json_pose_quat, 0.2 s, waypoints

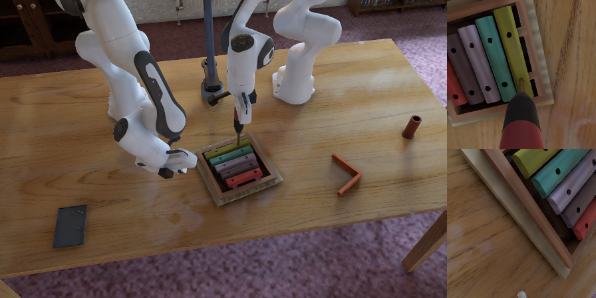R 476 -176 99, 0 56 -83, 40 76 51, 2. L 344 49 215, -1 1 -100, -100 0 1, 35. Camera 1261 -161 1137, -63 11 -77, 16 99 0
{"right": {"position": [0.476, -0.176, 0.099], "rotation": [0.060, -0.193, -0.937, -0.285], "gripper": 0.002}, "left": {"position": [0.344, 0.049, 0.215], "rotation": [0.000, -0.707, 0.707, 0.005], "gripper": 0.035}}

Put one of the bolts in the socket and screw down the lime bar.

{"right": {"position": [0.465, -0.141, 0.097], "rotation": [0.109, -0.323, -0.891, -0.298], "gripper": 0.000}, "left": {"position": [0.344, 0.049, 0.212], "rotation": [-0.003, -0.707, 0.707, 0.002], "gripper": 0.025}}
